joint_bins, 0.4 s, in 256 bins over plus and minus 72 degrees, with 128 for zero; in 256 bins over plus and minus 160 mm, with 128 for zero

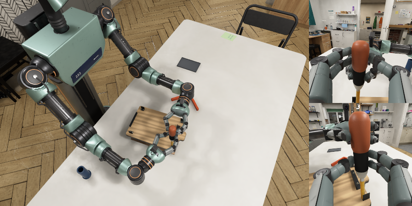R joints 39 8 53 95 -84 0, 656 -82 205, 19 98 -2, 98 -19 3, 23, tips 0 -19 145, 12 21 146, -12 21 146. L joints 41 -8 56 84 -76 6, 656 -70 253, 16 -99 3, -99 -16 -1, 28, tips 0 22 144, 12 -23 146, -12 -23 146. Torso joints 671. Base. Camera 831 -444 1088, -32 46 -83, 86 51 -5

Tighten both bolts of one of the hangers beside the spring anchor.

128 128 128 128 128 128 16 128 128 128 128 128 128 128 128 128 128 128 128 128 128 128 26 128 128 128 128 128 128 128 128 128 128 128 128 128
